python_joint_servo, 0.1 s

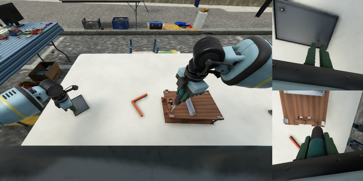R joints 107 49 -82 120 -89 96 -34, 413 -203 245, 0 -1 -100, -96 -27 0, 33. L joints 64 62 -60 96 68 -80 161, 455 403 40, 0 0 -100, -76 -65 0, 11. Torso joints 455. Base. Camera 159 0 604, 62 0 -78, 0 -100 0
right.servo_j([1.866, 0.847, -1.429, 2.102, -1.562, 1.682, -0.585])
right.gripper.move(0.033)
left.servo_j([1.111, 1.074, -1.039, 1.681, 1.185, -1.404, 2.816])
left.gripper.move(0.011)
torso.move(0.455)
base.move(0.000, 0.000, 0.000)

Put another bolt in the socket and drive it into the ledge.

right.servo_j([1.868, 0.848, -1.427, 2.103, -1.560, 1.683, -0.585])
right.gripper.move(0.000)
left.gripper.move(0.012)
